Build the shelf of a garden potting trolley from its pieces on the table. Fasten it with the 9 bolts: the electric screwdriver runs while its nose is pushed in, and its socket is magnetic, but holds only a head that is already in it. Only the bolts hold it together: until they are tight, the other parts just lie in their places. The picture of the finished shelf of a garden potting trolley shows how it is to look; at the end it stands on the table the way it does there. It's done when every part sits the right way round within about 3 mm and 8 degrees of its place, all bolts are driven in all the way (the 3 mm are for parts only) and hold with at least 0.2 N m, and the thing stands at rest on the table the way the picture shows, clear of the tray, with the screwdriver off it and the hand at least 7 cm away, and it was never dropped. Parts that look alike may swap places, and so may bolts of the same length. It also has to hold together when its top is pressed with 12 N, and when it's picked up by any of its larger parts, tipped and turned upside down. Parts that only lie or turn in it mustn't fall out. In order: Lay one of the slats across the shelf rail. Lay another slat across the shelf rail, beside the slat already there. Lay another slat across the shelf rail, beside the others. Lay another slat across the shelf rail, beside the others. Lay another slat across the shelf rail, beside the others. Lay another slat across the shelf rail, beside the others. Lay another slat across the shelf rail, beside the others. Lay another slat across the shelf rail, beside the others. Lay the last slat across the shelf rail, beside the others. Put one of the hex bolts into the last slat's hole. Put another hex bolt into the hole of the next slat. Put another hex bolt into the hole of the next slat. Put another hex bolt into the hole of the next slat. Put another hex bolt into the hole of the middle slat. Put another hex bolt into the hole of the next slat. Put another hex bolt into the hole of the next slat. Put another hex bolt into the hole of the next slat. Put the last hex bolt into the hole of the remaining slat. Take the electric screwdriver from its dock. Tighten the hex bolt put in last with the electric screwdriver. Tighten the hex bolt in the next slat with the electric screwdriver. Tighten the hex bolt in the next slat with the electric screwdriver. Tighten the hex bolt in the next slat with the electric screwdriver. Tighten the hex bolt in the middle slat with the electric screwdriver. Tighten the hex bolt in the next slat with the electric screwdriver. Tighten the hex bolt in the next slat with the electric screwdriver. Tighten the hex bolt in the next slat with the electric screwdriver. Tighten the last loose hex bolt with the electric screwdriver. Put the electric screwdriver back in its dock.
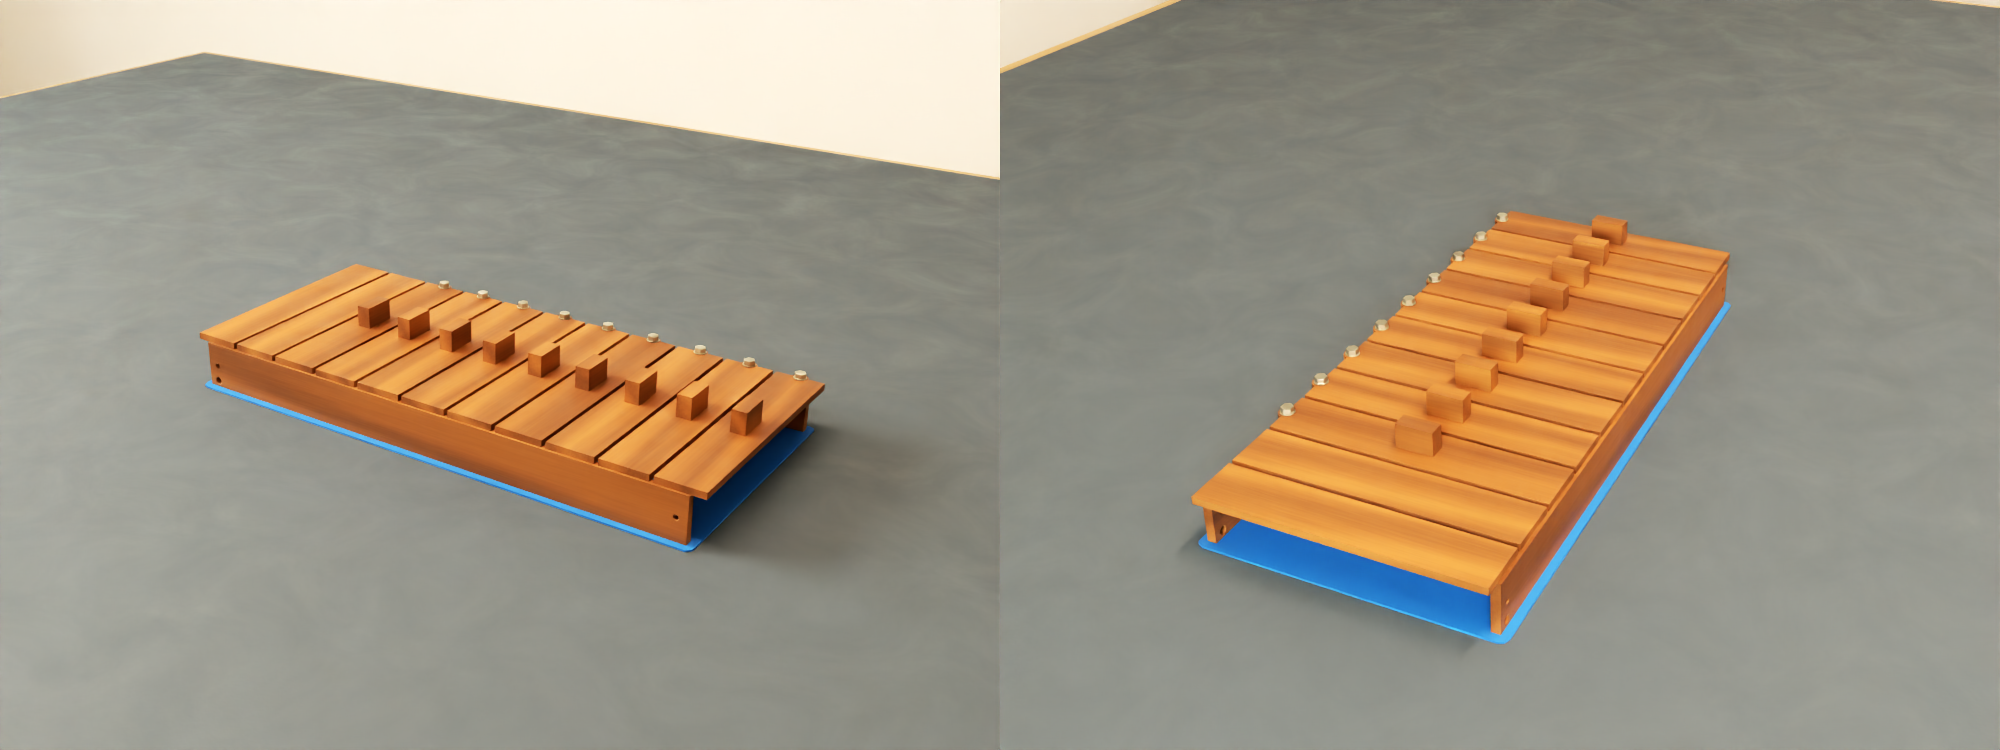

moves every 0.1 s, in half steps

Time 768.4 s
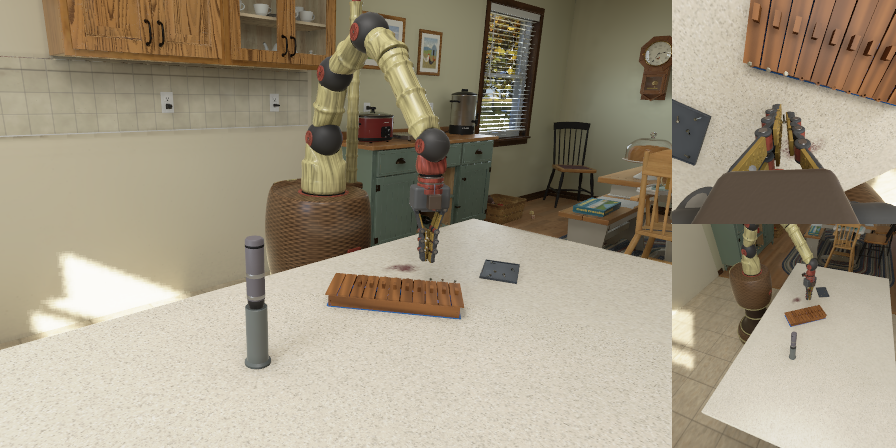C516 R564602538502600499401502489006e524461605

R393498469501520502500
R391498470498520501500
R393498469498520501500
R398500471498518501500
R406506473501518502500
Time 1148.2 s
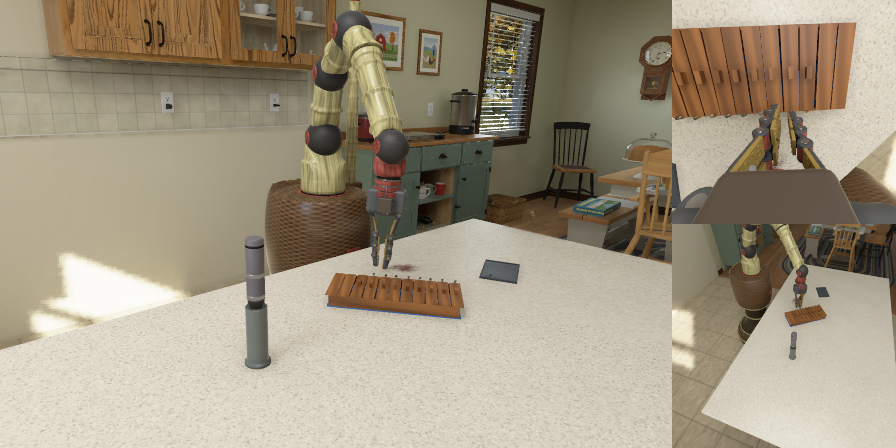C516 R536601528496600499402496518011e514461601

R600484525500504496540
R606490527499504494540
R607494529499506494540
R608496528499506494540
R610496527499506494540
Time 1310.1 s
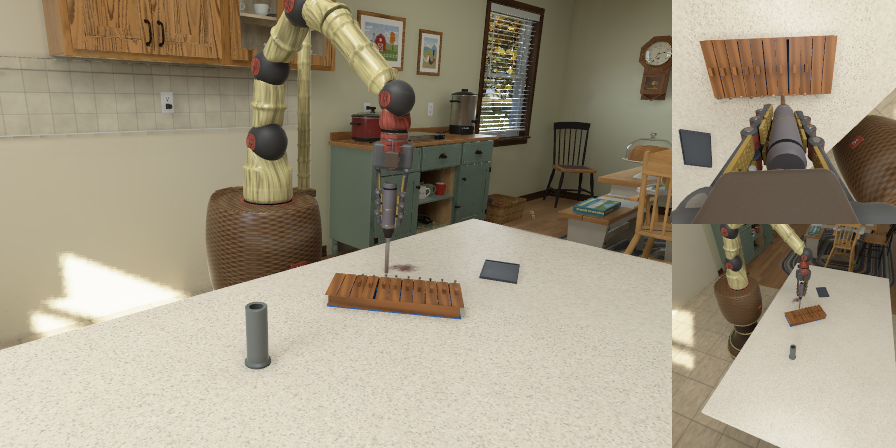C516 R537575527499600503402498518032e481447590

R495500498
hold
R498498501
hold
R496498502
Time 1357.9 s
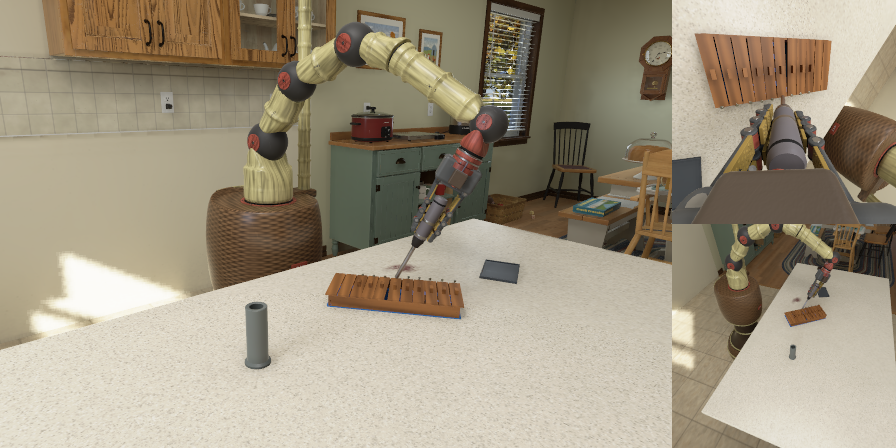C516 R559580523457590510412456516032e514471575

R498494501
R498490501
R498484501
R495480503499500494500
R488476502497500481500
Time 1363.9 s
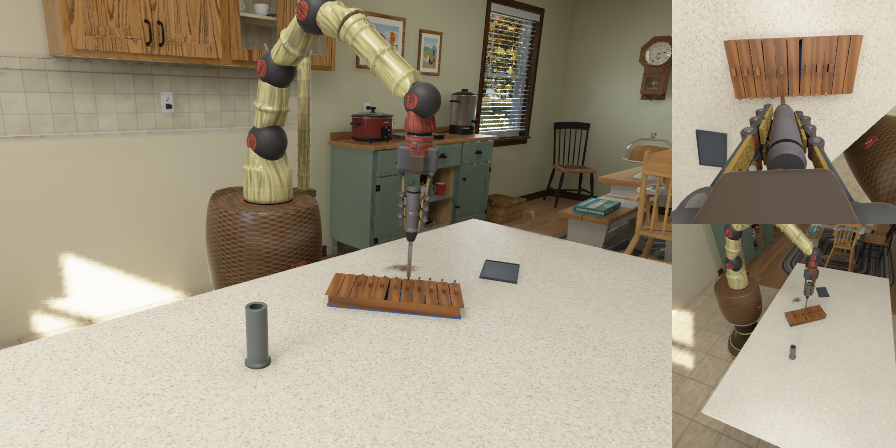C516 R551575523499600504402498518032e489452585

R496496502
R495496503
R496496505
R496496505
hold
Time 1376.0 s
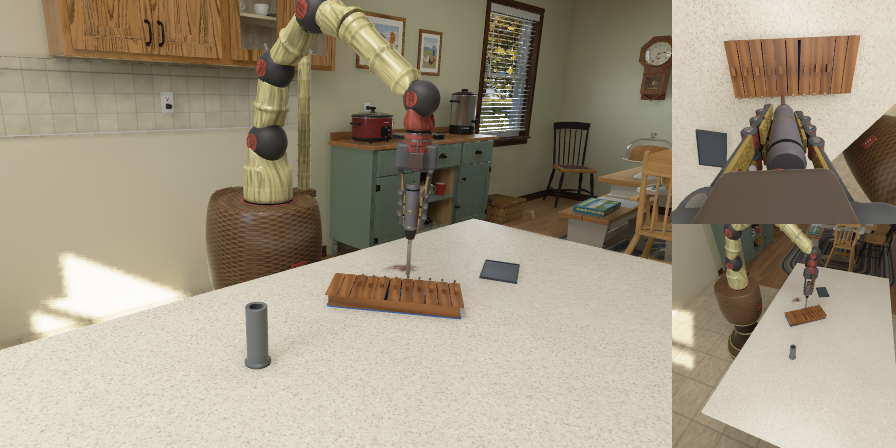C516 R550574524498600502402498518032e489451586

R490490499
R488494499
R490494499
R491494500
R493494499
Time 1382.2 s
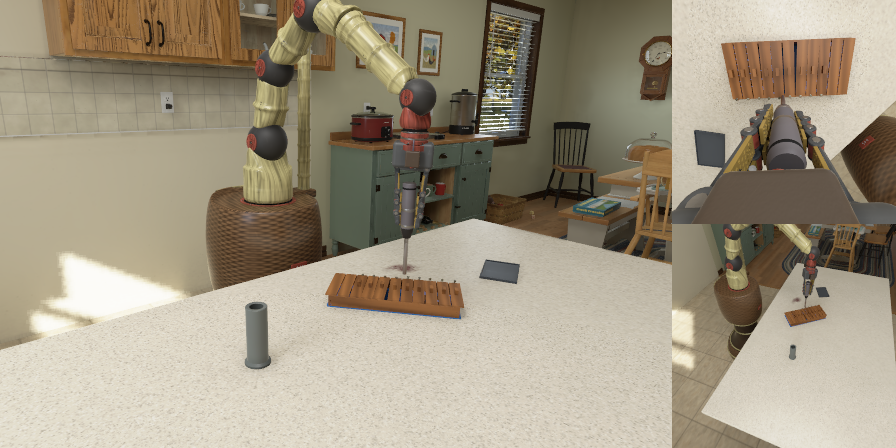C516 R548574524498600502402498518032e487450587

R509492513
R514492517
R510494515
R503498510502498499500
R498500505
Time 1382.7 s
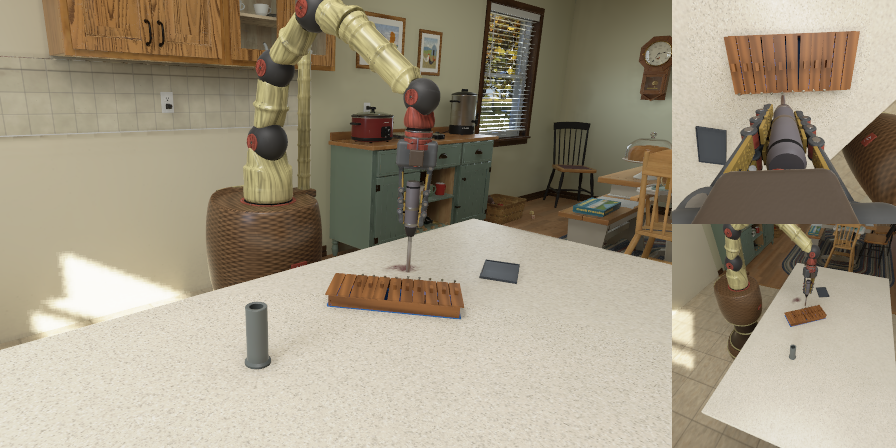C516 R551573527498600503402498517032e488450588

R498500501
R498498501
hold
R499496503
R498496501
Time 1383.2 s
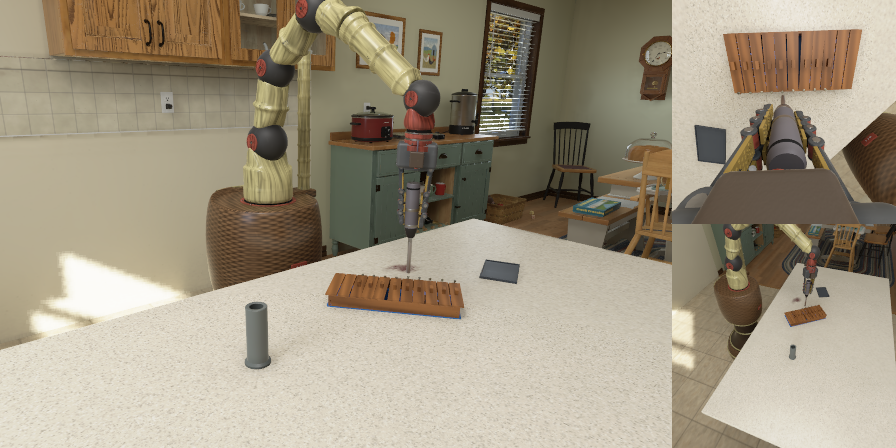C516 R551574527499600503401498517032e488450588

hold
hold
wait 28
R497498499
R497500499
R497502499
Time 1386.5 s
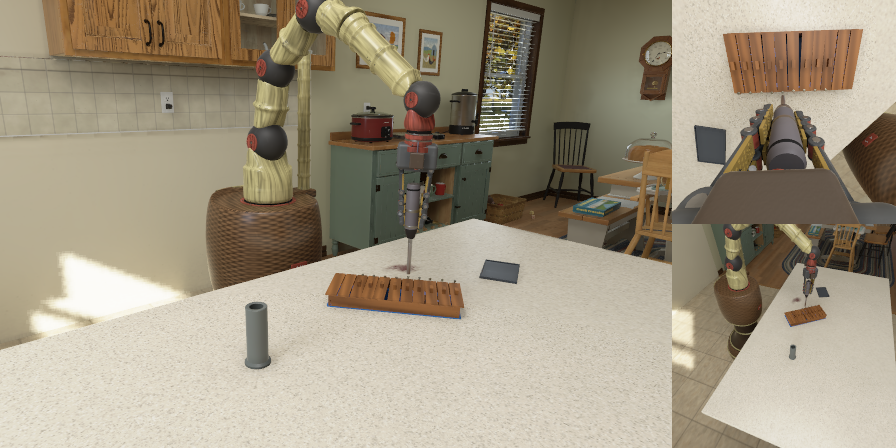C516 R551575527499600503401498517032e489450587

R497500499
hold
R496496497
hold
R495494496
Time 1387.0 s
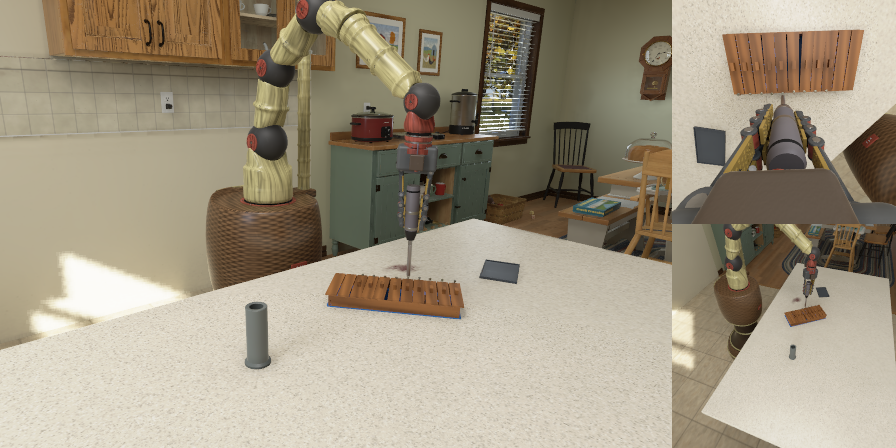C516 R551576526499600503401498517032e489451587

R498494496
R498494496
hold
hold
R496492500
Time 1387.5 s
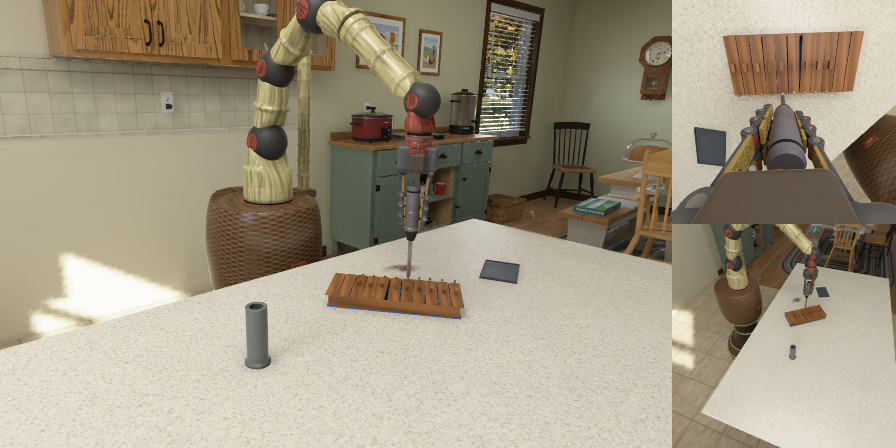C516 R551576526499600503401498517032e489451587

R496490502
R496488502
R498488501
R496492497
R497494495
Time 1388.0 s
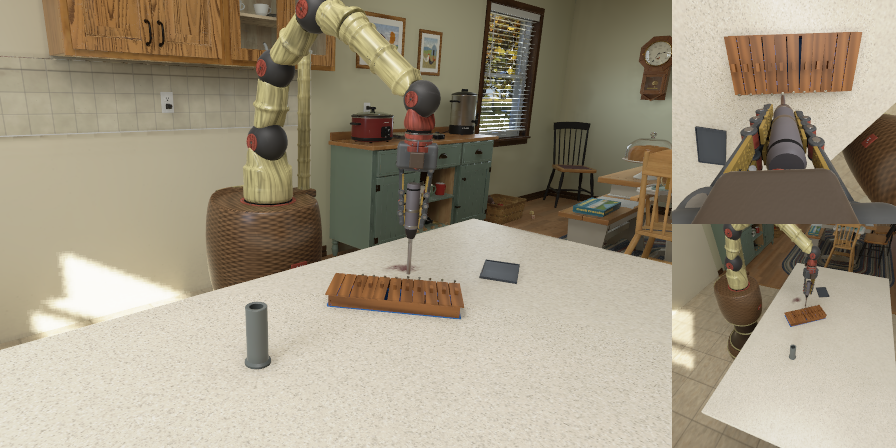C516 R551575526499600503401498517032e489450587

R496496493
R497494495
R495494496
R495494496
hold
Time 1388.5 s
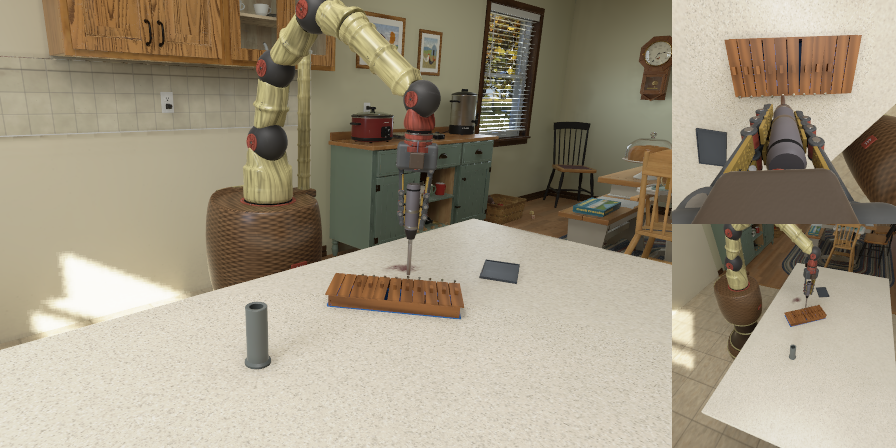C516 R551574524499600503401498517032e489451586

hold
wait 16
R497498499
R497500499
hold
R497498499
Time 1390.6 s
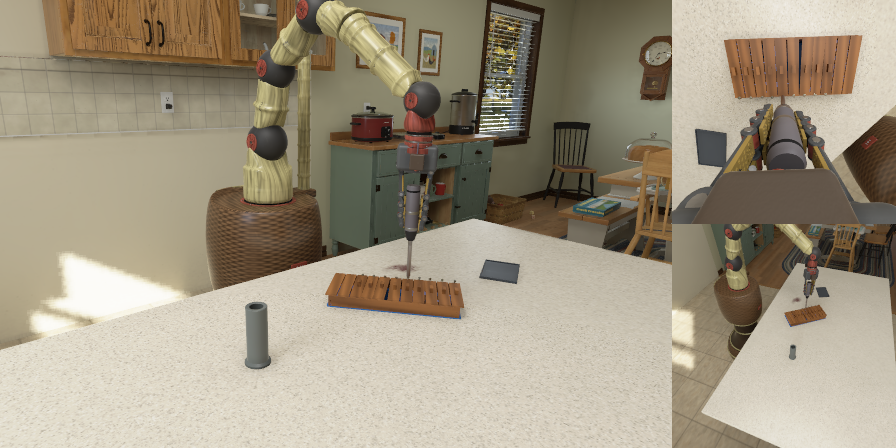C516 R551575524499600503401498517032e489451586

hold
hold
R496498500
hold
hold
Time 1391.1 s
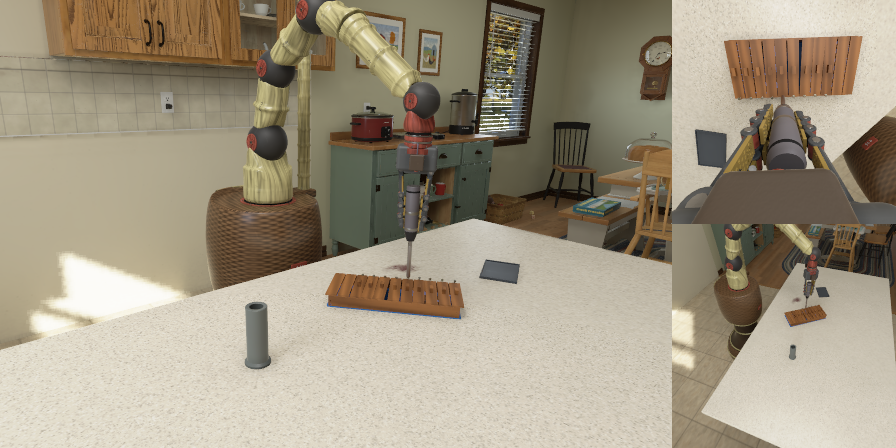C516 R551575524499600503401498517032e489451586

R497498499
R497496499500500500500
R496496497
hold
R496496497
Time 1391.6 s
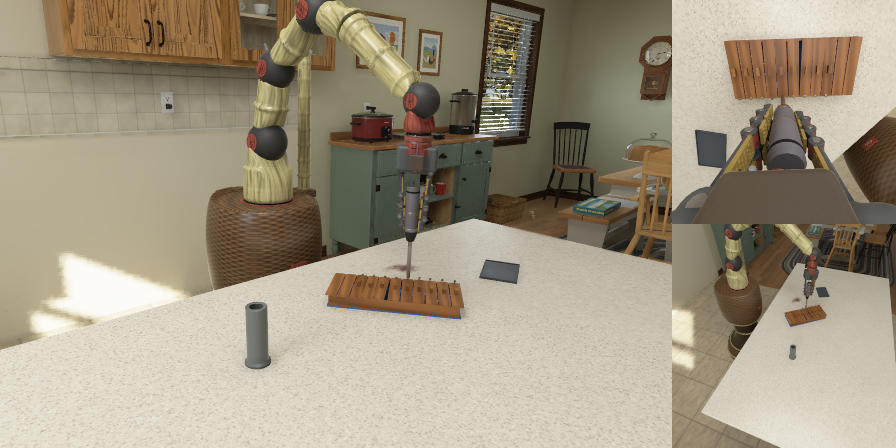C516 R550576523499600503401498517032e489451586

hold
hold
hold
R496496502
hold
R497496504
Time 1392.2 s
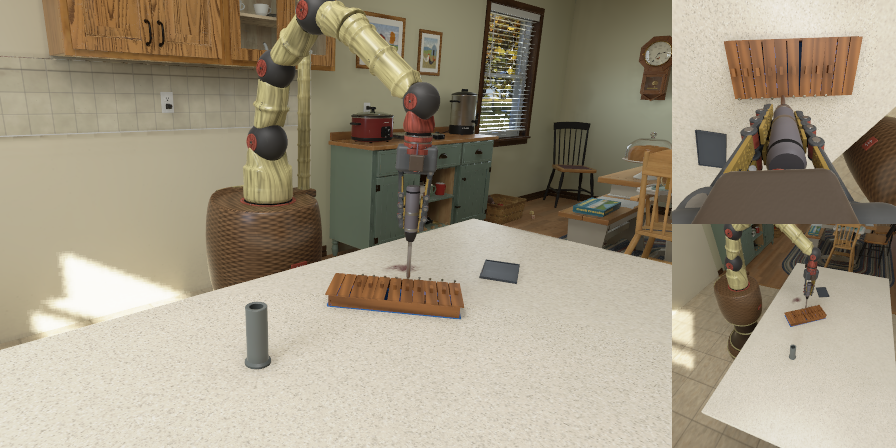C516 R550576523499600503401498517032e489451586

R497496504
R497496506
R497496504
hold
R499496498
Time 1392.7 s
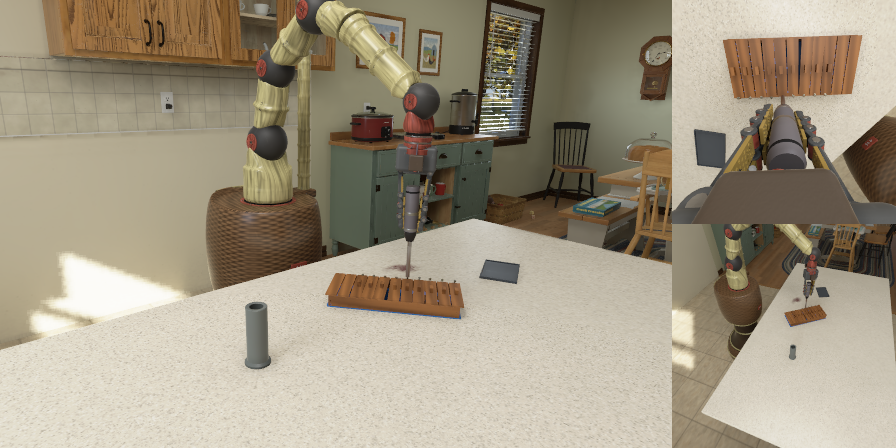C516 R550576524498600503401498517032e489451586

R498496496
R496496497
hold
R494496501
R495496503
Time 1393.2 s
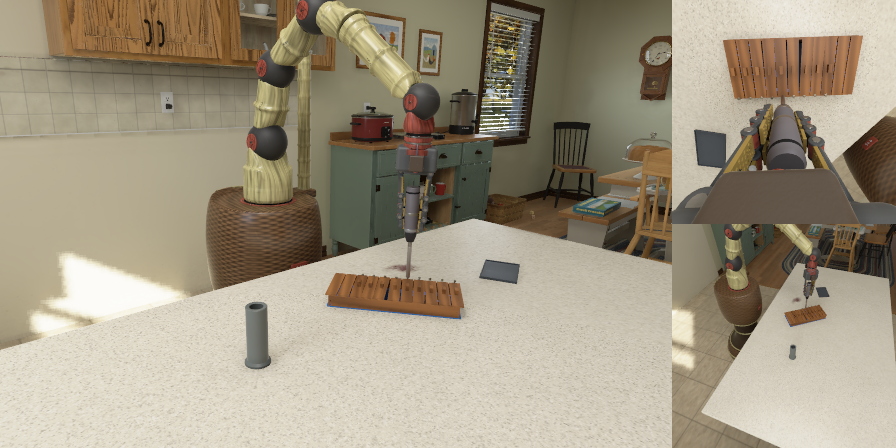C516 R550576524499600503401498517032e489451586

R496498500
hold
R499496498
R498496501
hold
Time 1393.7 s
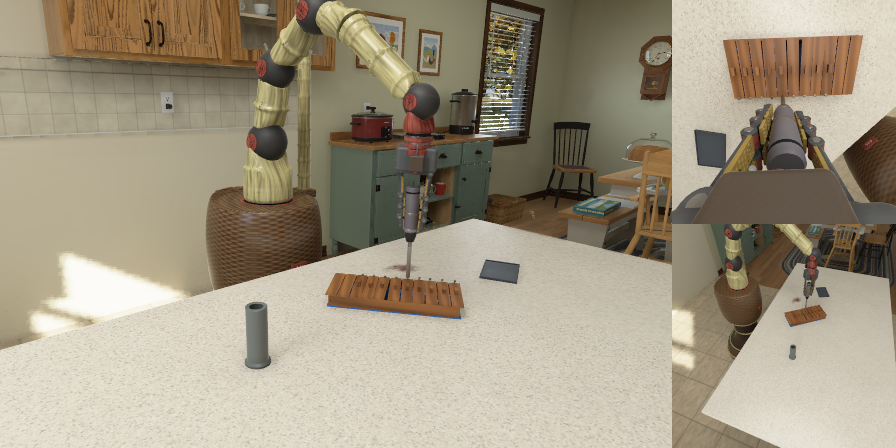C516 R550576524499600503401498517032e489451586

hold
hold
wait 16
R497498499
R496500500
R496502500
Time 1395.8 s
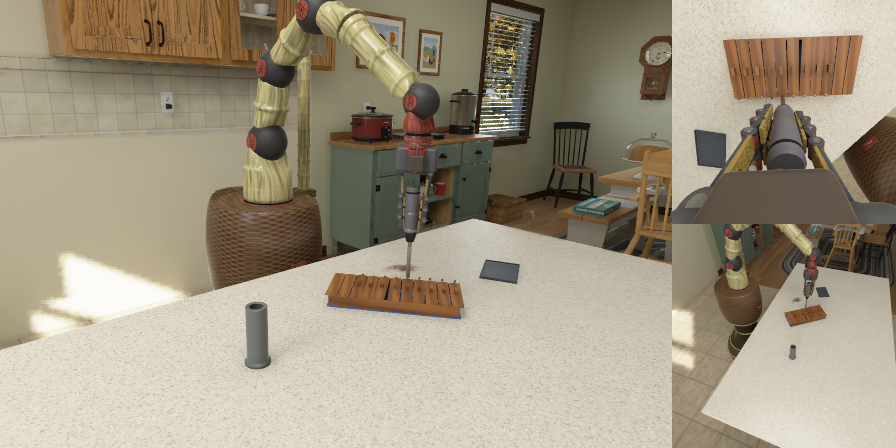C516 R550576524499600503401498517032e489451586

R496504502
R496504502
R496504502
R496504502
R496506502
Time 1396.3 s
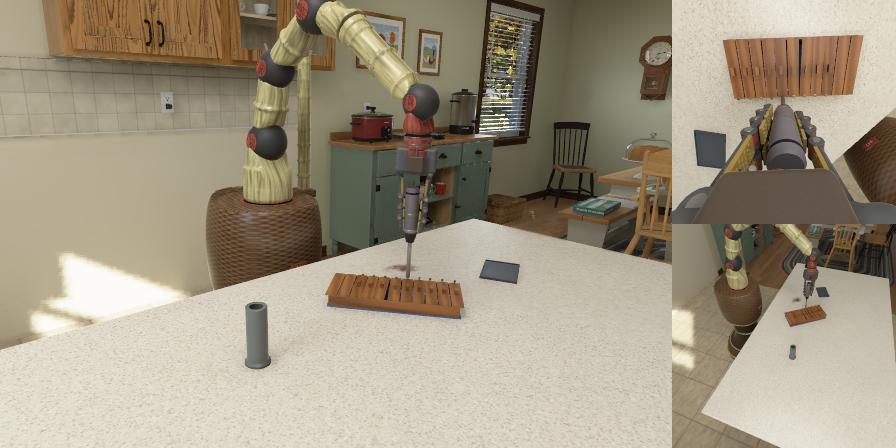C516 R550576524499600503401498517032e489451586

hold
hold
hold
R496506500
hold
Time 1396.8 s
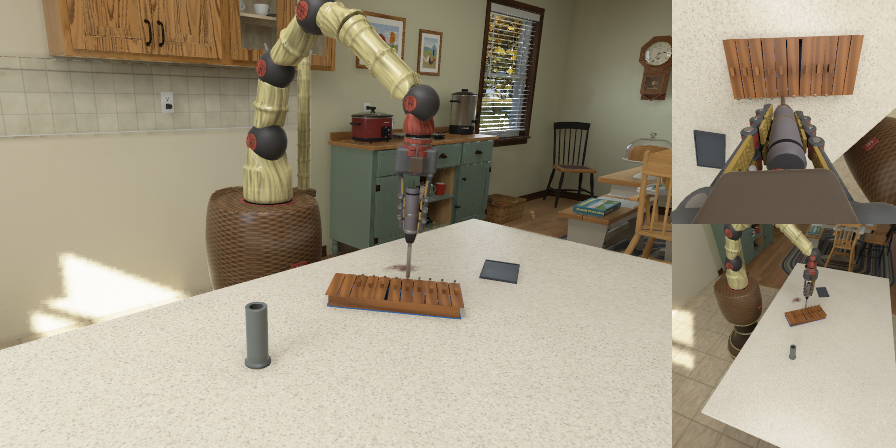C516 R550577524499600503401498517032e489452585

hold
hold
hold
hold
hold
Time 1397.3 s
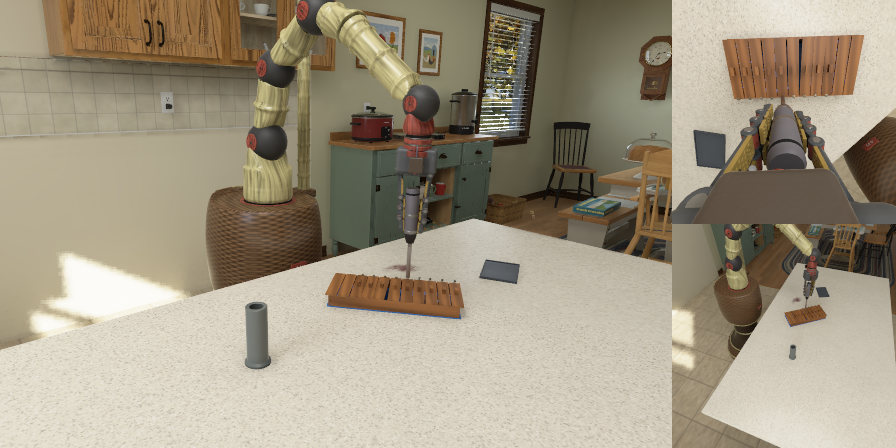C516 R550577524499600503401498517032e490452585

hold
hold
hold
hold
R495504503
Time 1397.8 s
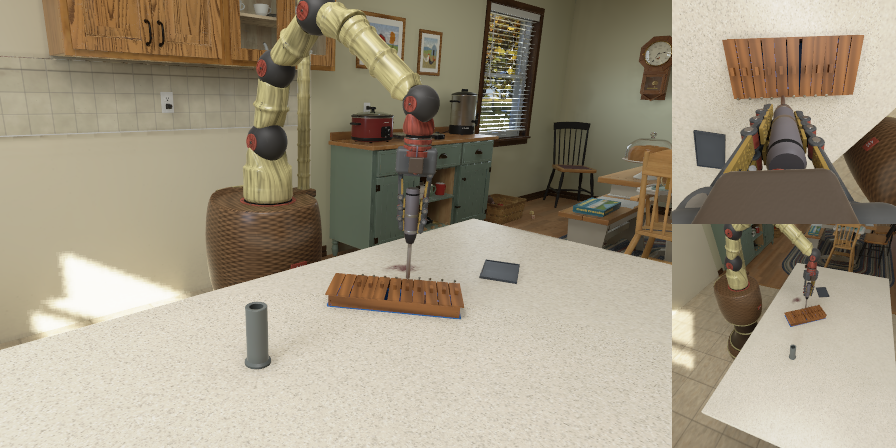C516 R550577524499600503401498517032e490452585

hold
R496506505
hold
hold
hold
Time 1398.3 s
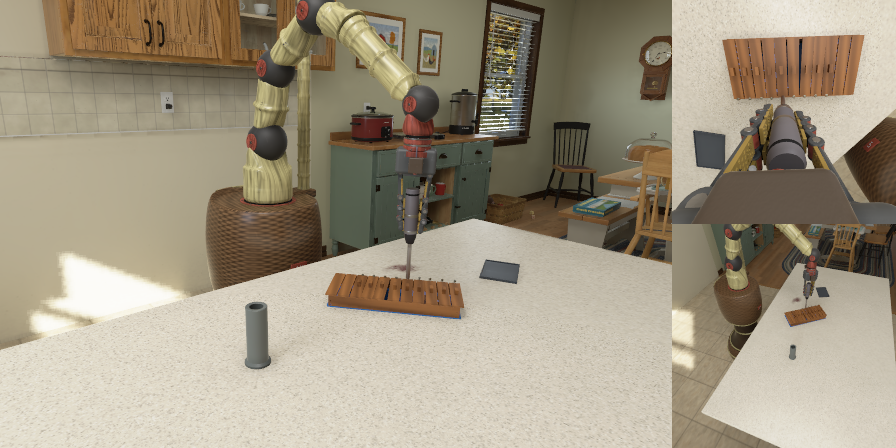C516 R550577524499600502401498517032e489452586

hold
hold
R496506502
hold
hold
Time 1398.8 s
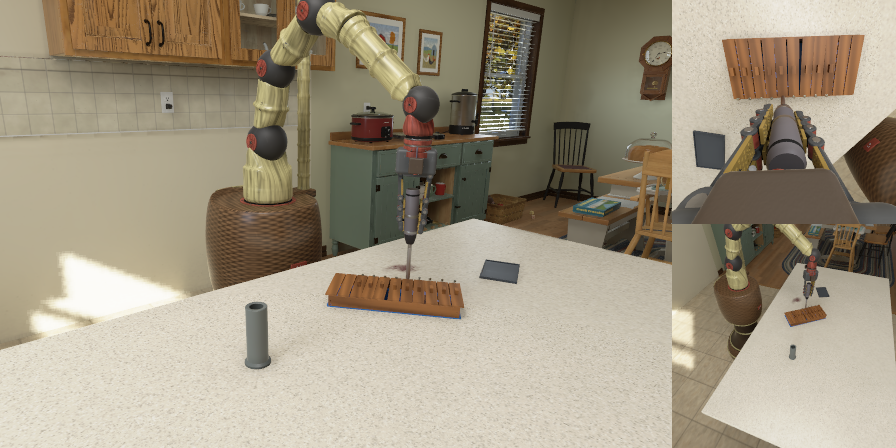C516 R550577524499600502401498517032e490452585

hold
hold
R496506505
hold
hold
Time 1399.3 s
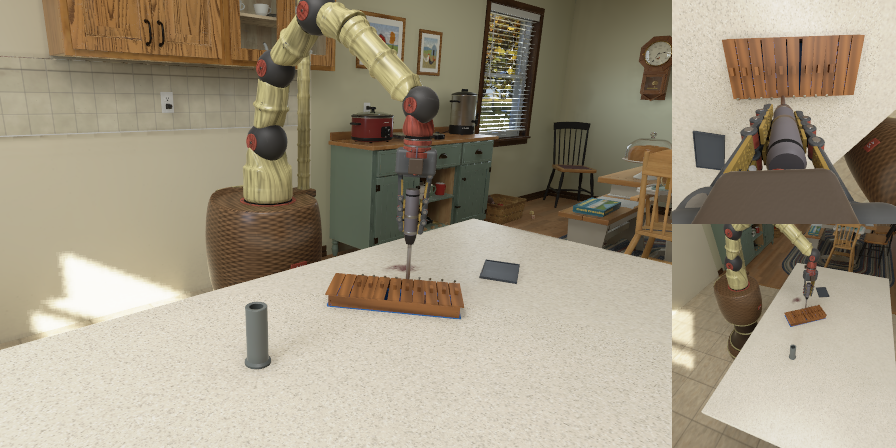C516 R550578524499600502401498517032e490452586

hold
hold
R496506502
hold
hold
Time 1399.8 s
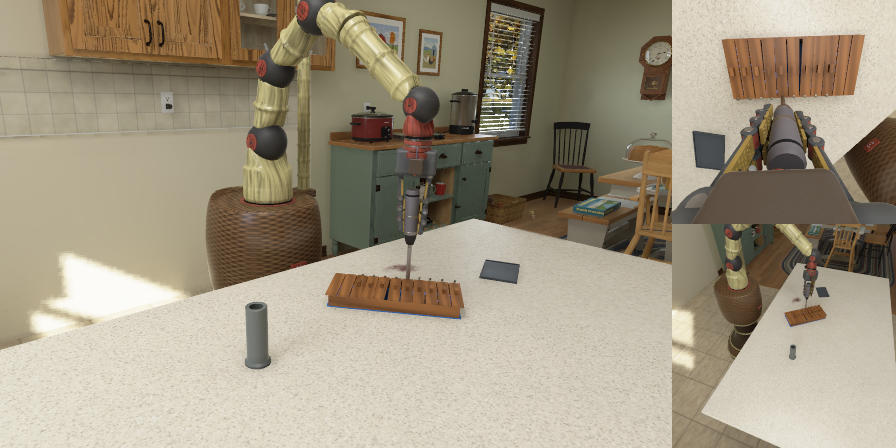C516 R550578524499600502401498517032e490452585

hold
hold
R495506503
hold
hold
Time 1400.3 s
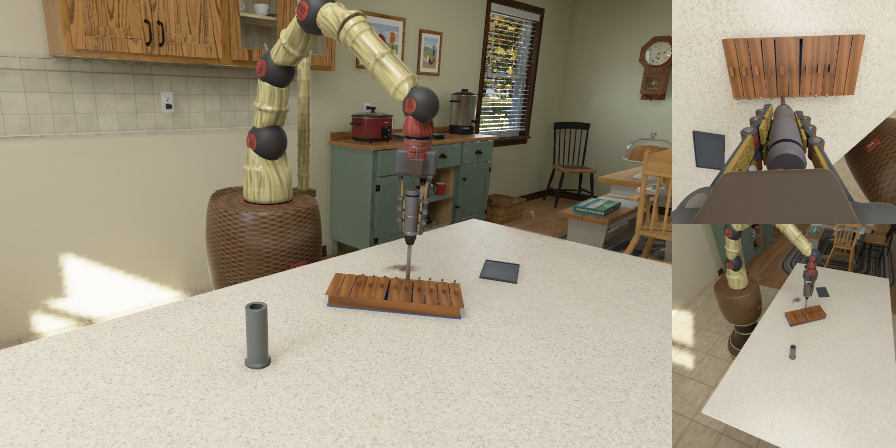C516 R550578524499600502401498517032e490452585

hold
hold
hold
hold
hold
hold
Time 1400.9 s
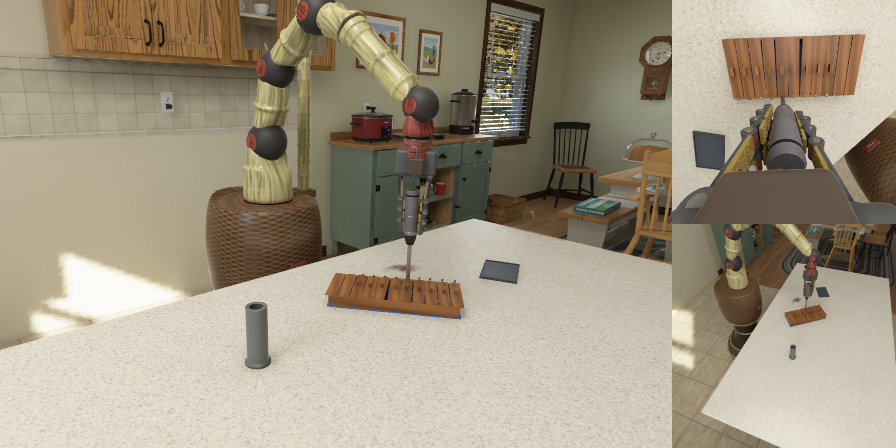C516 R550578524499600502401498517032e490452585

hold
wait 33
R498500501
R502494499500502504500
R516494496503500514500
R533498494503500526500
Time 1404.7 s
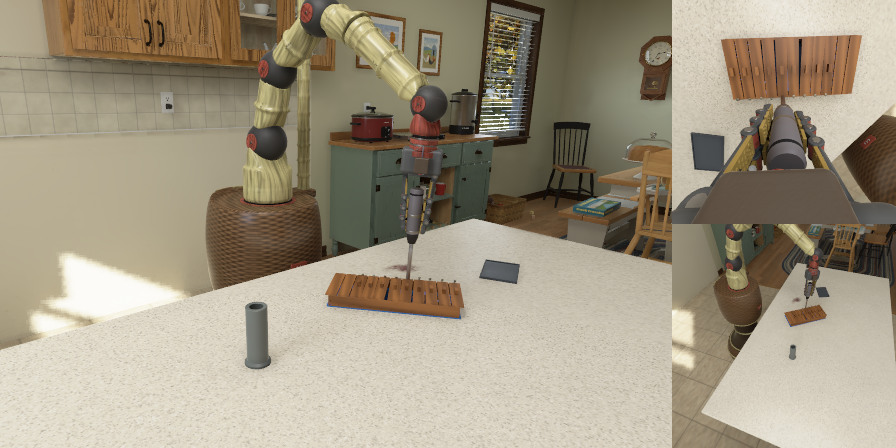C516 R553577524492600504402491517032e492453584

R544502492506500536500
R545506491504500537500
R543510491505500534500
R541512492505500534500
R527510495502500524500
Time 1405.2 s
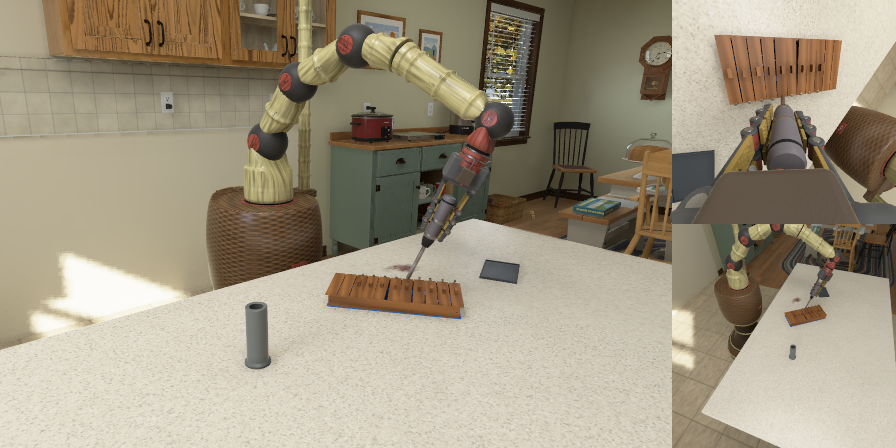C516 R565580521459590510411457516032e515472574

R511504499
hold
hold
hold
hold
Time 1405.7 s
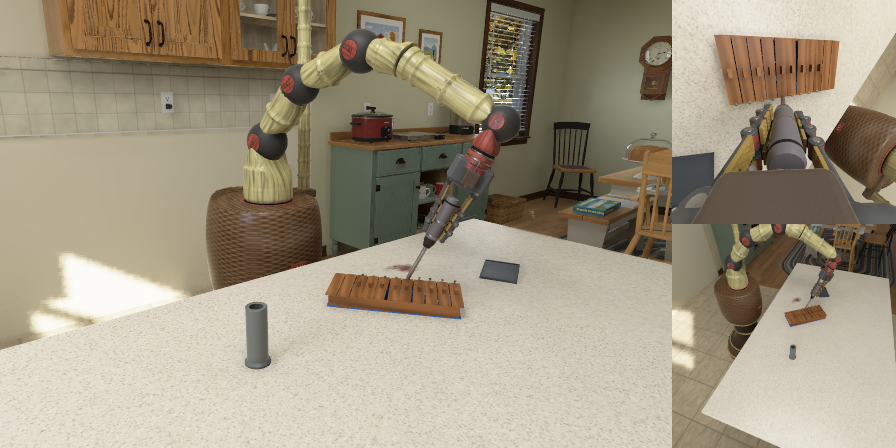C516 R566580521458590510411457516032e518476573

hold
hold
R496498500499498498500
hold
R496498500499500498500
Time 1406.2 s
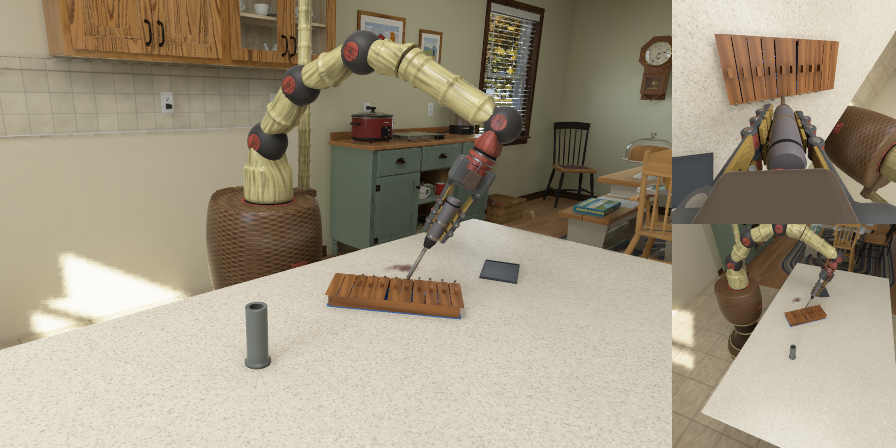C516 R566580521457590510412456516032e519476573

hold
hold
hold
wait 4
R497496499
R497494499
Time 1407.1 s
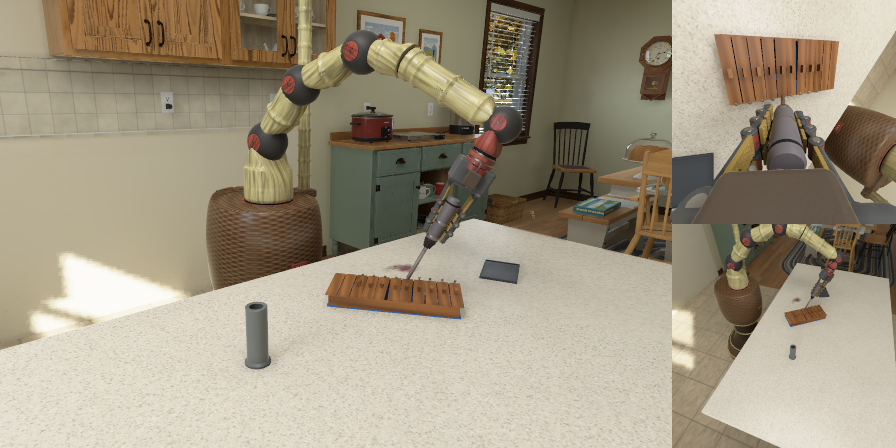C516 R566580521457590510412456516032e519476573

R497488499
R496482502498500496500
R489474506497500486500
R482472510495500473500
R477472512493500465500
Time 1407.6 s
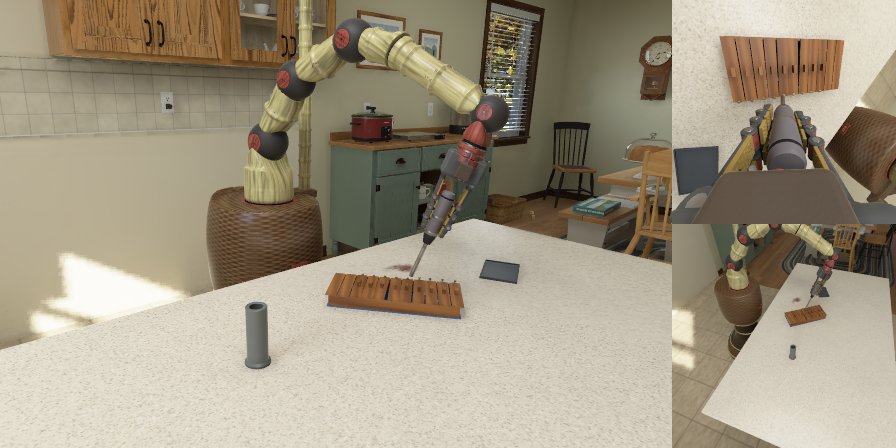C516 R564577522468595507407468517032e513469576

R475476516493500463500
R474482514494500464500
R474484512495500466500
R480490509495500473500
R486496508497500481500
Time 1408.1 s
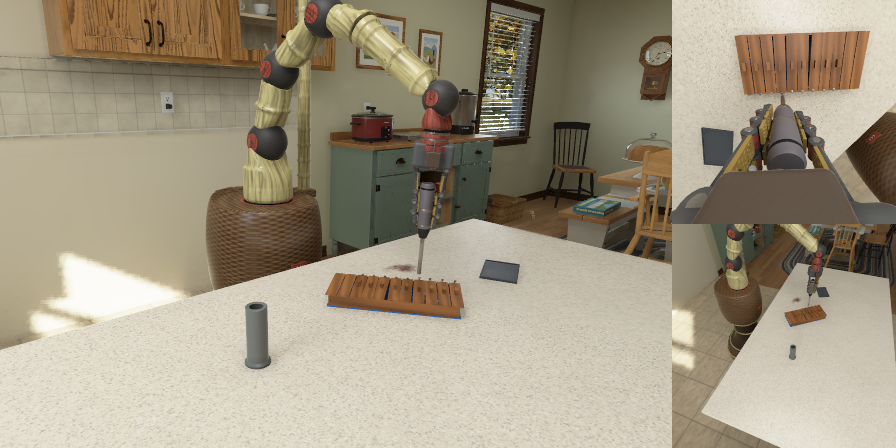C516 R558574525496600502402496518032e495453585

R491498505
hold
R497494499500500500500
hold
hold
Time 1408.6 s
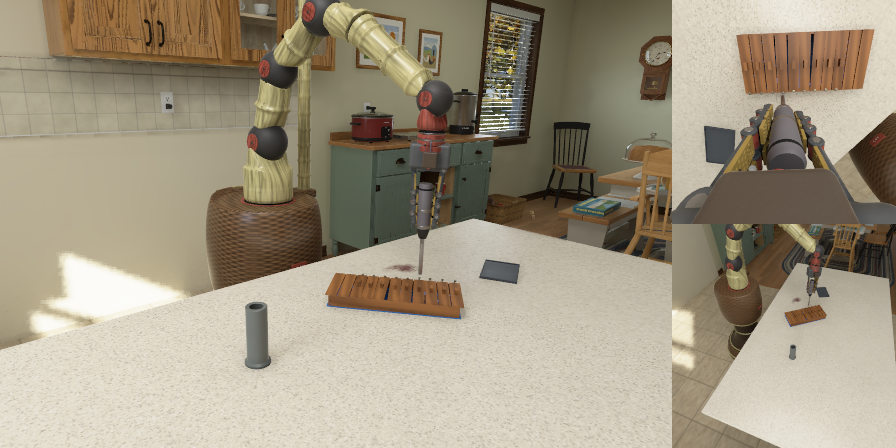C516 R558574526498600502402498518032e493452586

hold
hold
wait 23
R496498502
R496502502
R496502502
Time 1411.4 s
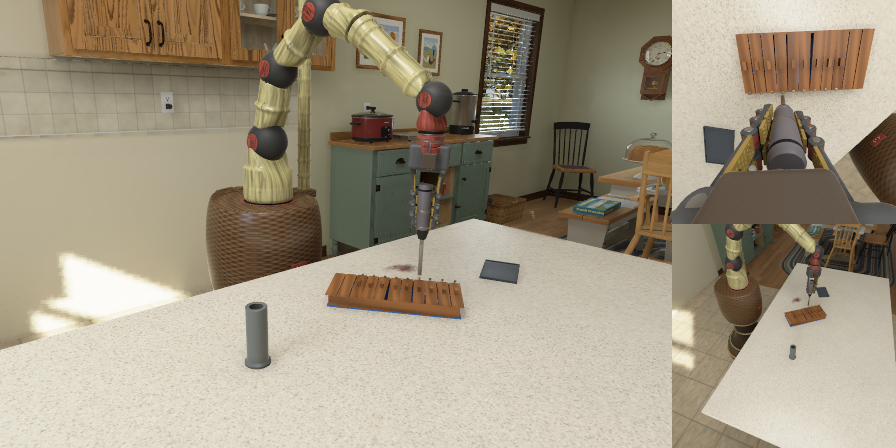C516 R558575526498600502402498518032e493452586

R497502499
hold
R496496497
R495494496
R495494496
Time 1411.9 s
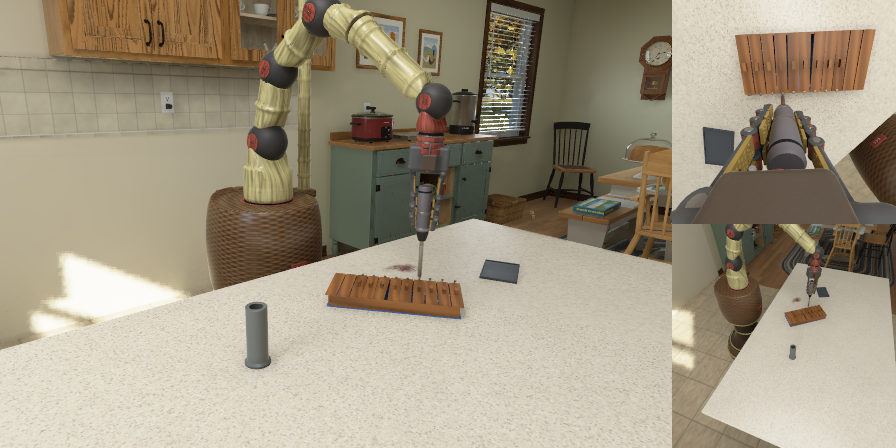C516 R558576525498600502402498518032e493453586

R498496496
R498494496
hold
hold
hold
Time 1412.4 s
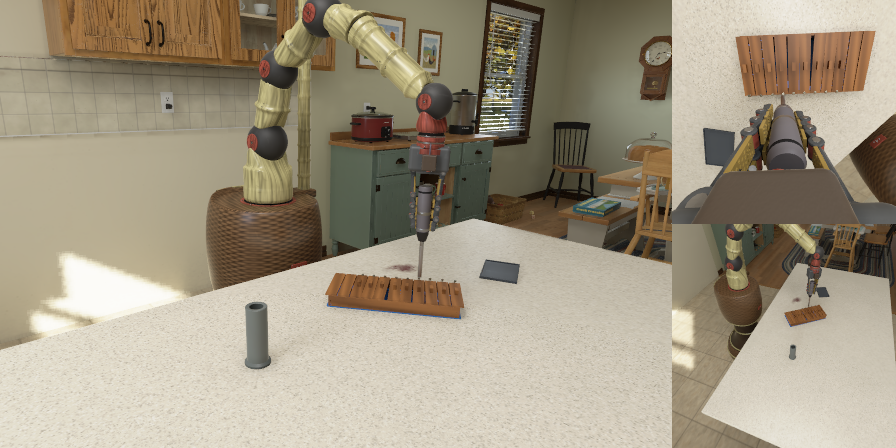C516 R558576525498600502402498518032e493453585

R498490501
R498488501
R497488499
hold
R495494496
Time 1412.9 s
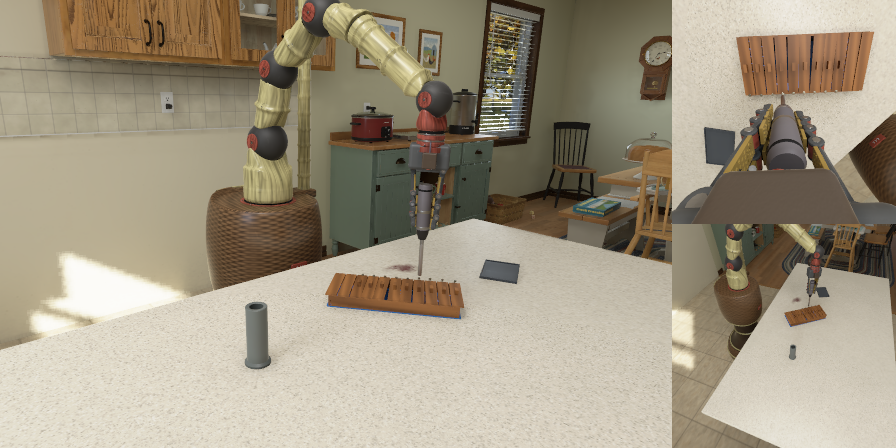C516 R558575525498600502402498518032e493453586

R497494495
R496494493
R497496495
R495496496
hold
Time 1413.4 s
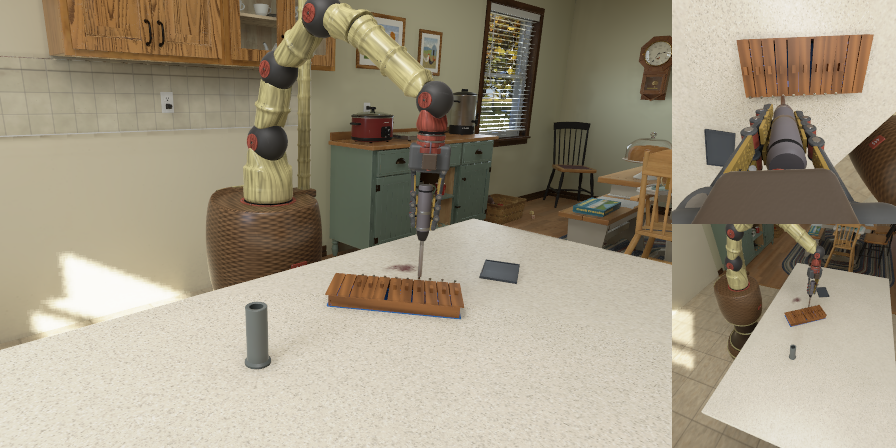C516 R558575523498600502402498518032e493453585

R496494497
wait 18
R496496502
hold
R496498502
hold
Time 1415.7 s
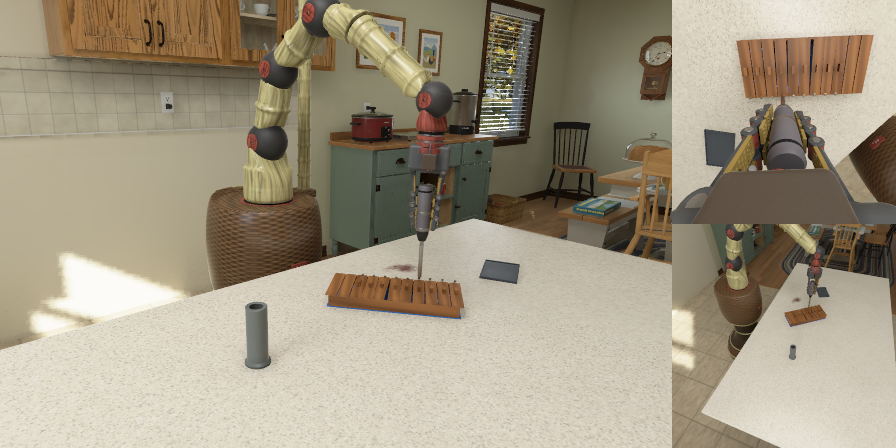C516 R557575523498600502402498518032e493453585

R496498502
hold
R498498501
hold
R497498499
